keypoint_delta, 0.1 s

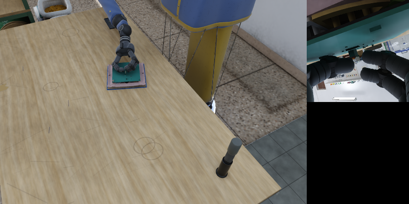R -147 875 1002, 4 36 -93, 93 -35 -9, 10, tips 0 -17 158, 15 15 160, -15 15 160. Base. Camera 1696, 1 75 66, 100 -1 0

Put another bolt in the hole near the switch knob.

R500500500506498499494502500t500505500i500495500m500495500 B500500500
